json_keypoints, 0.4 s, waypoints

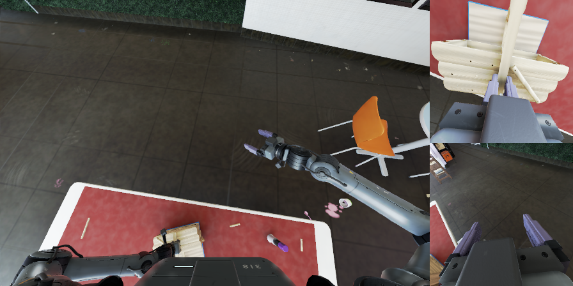R 478 -188 494, 60 60 -53, 71 -71 0, 94. L -21 223 161, -1 1 -100, -22 98 1, 17. Base. Head 0 69. Camera 216 0 1120, 36 0 -93, 0 -100 0
{"right": {"points": [406.3, -259.7, 557.4, 438.1, -147.4, 493.8, 518.6, -228.1, 493.8]}, "left": {"points": [-20.1, 222.5, 280.7, -24.9, 241.6, 160.9, -16.8, 205.2, 160.6]}, "base": [0.0, 0.0, 0.000], "head": [-0.002, 1.200]}

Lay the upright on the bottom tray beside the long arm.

{"right": {"points": [406.3, -259.7, 557.4, 438.0, -147.5, 493.8, 518.5, -228.2, 493.7]}, "left": {"points": [-19.5, 222.6, 278.0, -23.7, 238.7, 158.1, -16.8, 208.1, 157.9]}, "base": [-0.1, 0.0, 0.000], "head": [-0.003, 1.200]}
